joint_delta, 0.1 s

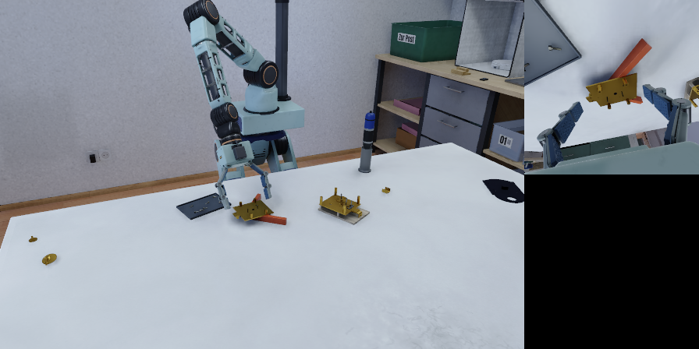R joints 68 46 39 118 2 -1 -54, 530 -233 45, 57 6 -82, -11 99 0, 126. Torso joints 305. Base. Camera 1581 -581 663, -85 32 -43, 36 93 -1

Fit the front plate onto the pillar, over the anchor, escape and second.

R491511493494499494500500
